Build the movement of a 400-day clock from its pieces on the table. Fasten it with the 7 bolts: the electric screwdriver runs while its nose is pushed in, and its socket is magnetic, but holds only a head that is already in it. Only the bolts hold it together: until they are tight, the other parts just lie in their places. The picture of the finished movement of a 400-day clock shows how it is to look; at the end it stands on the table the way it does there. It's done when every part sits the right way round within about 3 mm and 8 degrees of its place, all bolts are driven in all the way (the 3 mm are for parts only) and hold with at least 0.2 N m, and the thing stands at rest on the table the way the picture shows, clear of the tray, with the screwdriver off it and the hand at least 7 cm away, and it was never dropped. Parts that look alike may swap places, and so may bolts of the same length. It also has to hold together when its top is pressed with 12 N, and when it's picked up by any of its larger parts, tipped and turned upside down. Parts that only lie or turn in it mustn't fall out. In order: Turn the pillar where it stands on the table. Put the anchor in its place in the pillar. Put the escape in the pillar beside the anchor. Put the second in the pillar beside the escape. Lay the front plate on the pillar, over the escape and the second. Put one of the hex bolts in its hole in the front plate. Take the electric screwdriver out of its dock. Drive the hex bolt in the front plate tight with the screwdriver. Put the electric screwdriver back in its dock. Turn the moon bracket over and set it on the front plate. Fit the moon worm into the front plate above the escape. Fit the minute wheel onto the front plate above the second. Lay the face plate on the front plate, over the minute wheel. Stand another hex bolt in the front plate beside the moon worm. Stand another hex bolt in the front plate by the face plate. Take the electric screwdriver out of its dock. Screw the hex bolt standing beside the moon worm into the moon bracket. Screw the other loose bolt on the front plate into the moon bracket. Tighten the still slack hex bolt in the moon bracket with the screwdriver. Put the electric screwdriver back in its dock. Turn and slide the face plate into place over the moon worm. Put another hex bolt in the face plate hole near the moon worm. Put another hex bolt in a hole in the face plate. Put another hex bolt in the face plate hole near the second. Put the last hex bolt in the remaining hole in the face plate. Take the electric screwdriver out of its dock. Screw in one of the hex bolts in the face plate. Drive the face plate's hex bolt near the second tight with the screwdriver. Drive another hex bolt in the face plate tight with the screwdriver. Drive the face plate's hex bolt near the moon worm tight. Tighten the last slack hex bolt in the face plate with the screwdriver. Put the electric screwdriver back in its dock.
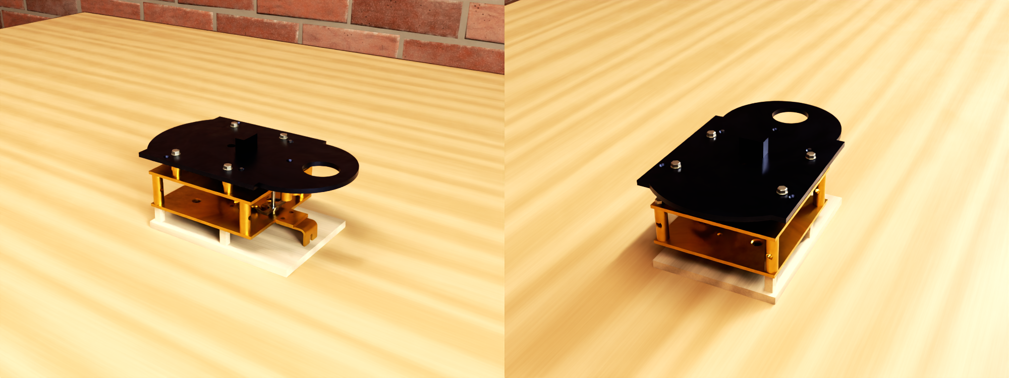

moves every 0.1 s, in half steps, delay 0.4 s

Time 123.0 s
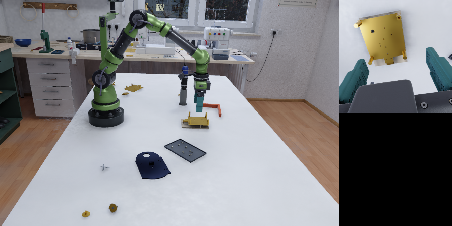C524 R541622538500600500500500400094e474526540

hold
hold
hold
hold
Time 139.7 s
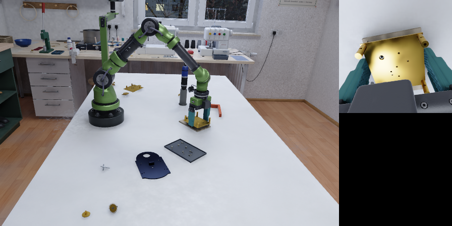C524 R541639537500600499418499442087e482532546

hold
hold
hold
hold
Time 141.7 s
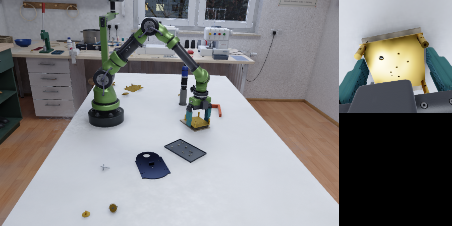C524 R541640537500600499413499451094e482532546

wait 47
R500494500
R500488500
R500474500
R500460497
R495448489500504500500
R488444479502508501500
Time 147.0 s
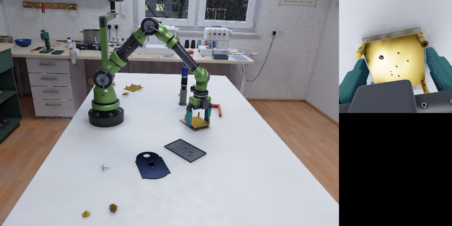C524 R541638537500600499413499451094e482532546

R477442461500516500500
R467444444500524500500
R458444435500528500500
R453444429500530500500
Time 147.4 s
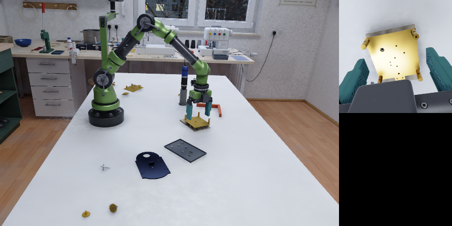C524 R539628534500600500412500453094e476527546

R451442425499530502500
R451440425500530503500
R451440428502530501500
R452440426500530500500
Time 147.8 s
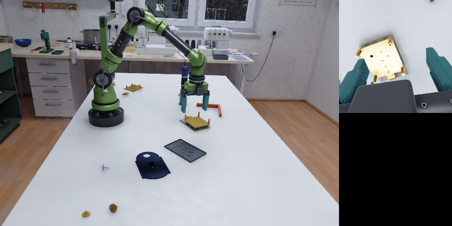C524 R532617523500600500405500469094e469523543

R454440424499530502500
R454438424499530502500
R454440427500530500500
R454440430500528500500
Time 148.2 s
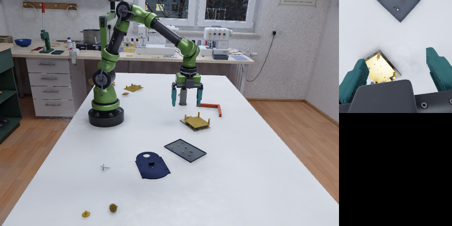C524 R520602505500600500400500494094e457517539

R452442430500528500500
R451442428500530500500
R452442426499530502500
R451440425499530502500
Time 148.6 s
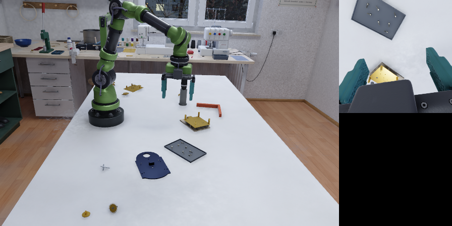C524 R510589489500600500401500516094e452516537

R454440427500530500500
R456444431500528500500
R461450437500526500500
R468456445500522500500
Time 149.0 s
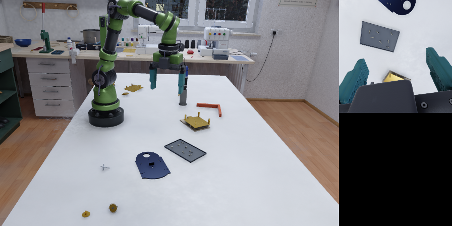C524 R499576473499600500408500538094e451516533

R478468459499516502500
R484480474499510502500
R492490487
R496496495500502500500
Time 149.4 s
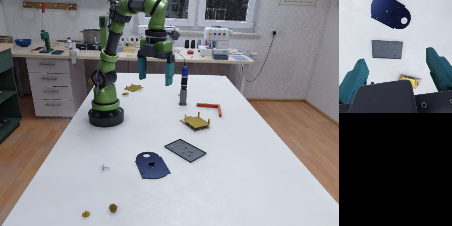C524 R491564459500600500417500556094e455519526

hold
hold
hold
hold
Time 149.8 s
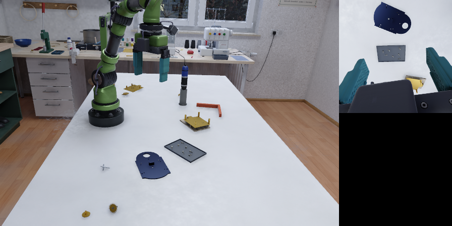C524 R489561455499600500420499560094e456520523

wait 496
R497504500
R493512500501504498500
R487526498501508498491
R479544495504512498500
R470560493505516496482
R461572489504520495500
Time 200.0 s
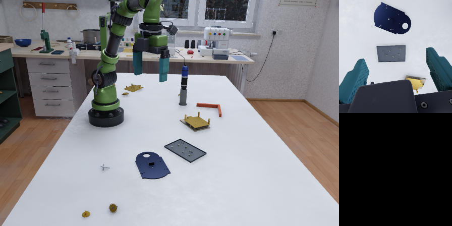C524 R488562455499600500420499560094e456520524

R455580490504522495475
R450586491504524495500
R449590492504524495493
R450590491505524494500
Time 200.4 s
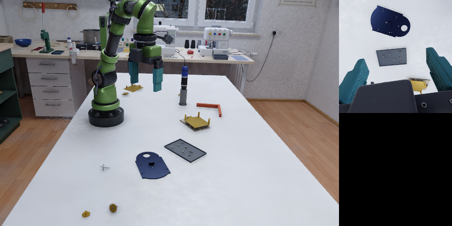C524 R483573454502600503427499568087e454519525

R451588489505524494493
R454586489504524495500
R454586489504524495494
R452588485502524494500
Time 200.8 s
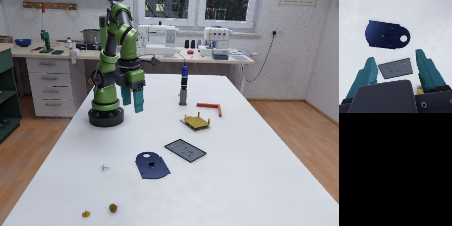C524 R472592452506600505440500580062e453519522

R453586486502524494497
R458582487502524494500
R463574490502520494500
R467566491502518494500e513532458
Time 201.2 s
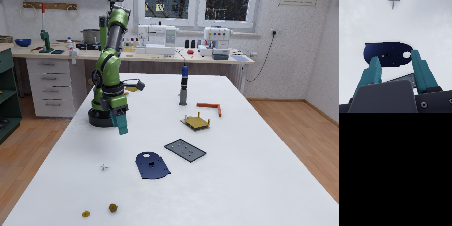C524 R462611449512599507456499590049e455523515

R474550491501514496500e521532468
R484532495500508497500
R493516500498504499500e510512493
R498506499500502500500
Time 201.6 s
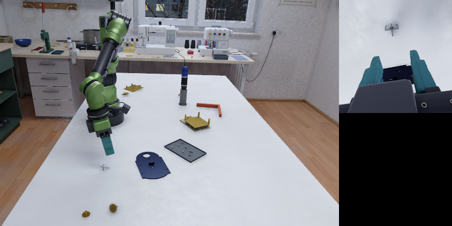C524 R453628447518598506471499596046e457529504

hold
hold
hold
hold
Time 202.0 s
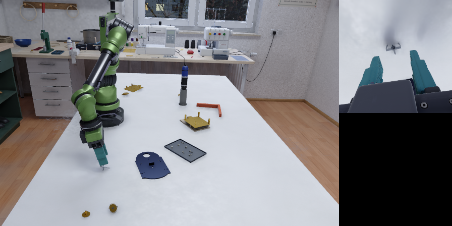C524 R450635446520598505477500597046e460533501

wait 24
R500500500500500500497
R502508501
R503518500497500500500
R503524500497500500497
R506524499
R506522502498500499496
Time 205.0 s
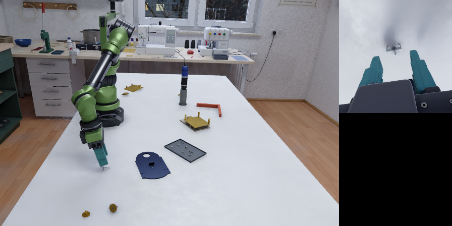C524 R450635446520598505477499597046e460533501

R506520502
R503514500
hold
hold
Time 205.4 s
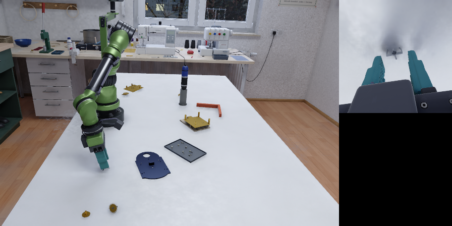C524 R451640446520598504477501597036e461535499

R500500500500500500497
hold
R500500500500500500497
hold
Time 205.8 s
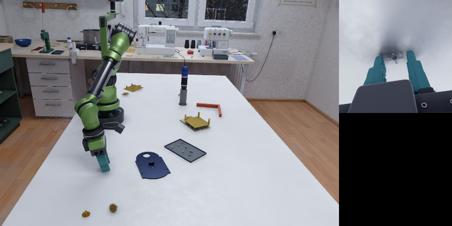C524 R452642446520598504477501597036e461536499

R500500500500500500497
hold
R500500500500500500497
hold
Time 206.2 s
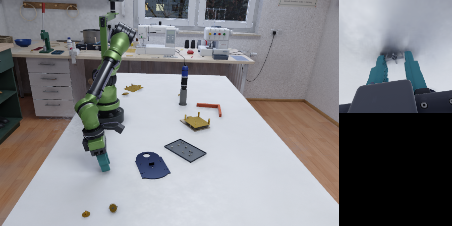C524 R452642446520598504477501597030e461536499

hold
R500500500500500500497
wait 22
R500496500
R500492500
R502484501500498500500
R506472502501498498500
R525464510502494494500
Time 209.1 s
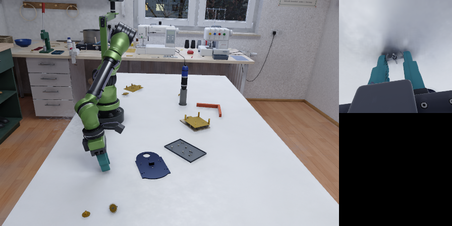C524 R452642446520598504477501597026e461536499

R554464527505486486500
R577468544510480480500
R583474553509478477500
R583480560510478475500
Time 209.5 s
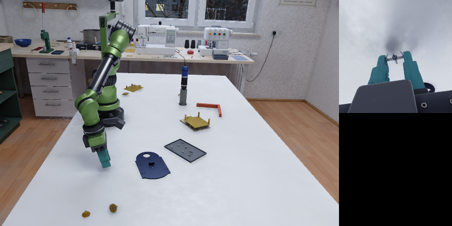C524 R454637447522597505475501597026e460533502

R584484568514476473500
R585488574516474472500
R580490578517472473500
R575490581518472476500
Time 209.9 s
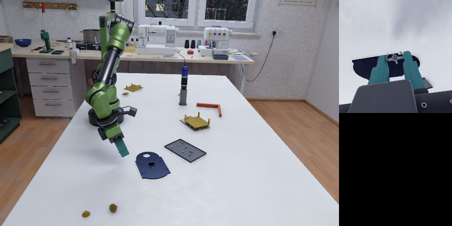C524 R471631458536592516460500592026e459528507

R568492584518474476500
R563494587520474475500
R556494593522474476500
R550496598524472478500
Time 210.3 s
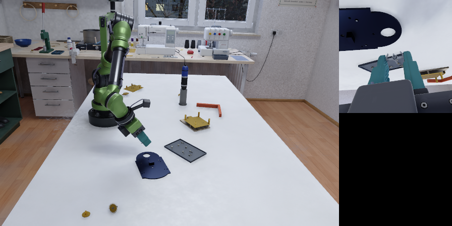C524 R489628475548581535442499581026e459527509

R546502600524472478500
R541512597525474479500
R533522591523476482500
R523530581521478485500
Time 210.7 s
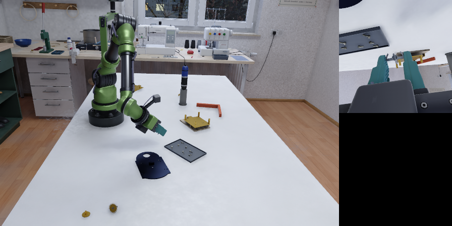C524 R501627495551564557426499568026e461529508

R513534574519480487500
R508530560517484490500
R503520540512488494500
R502510521505494496500
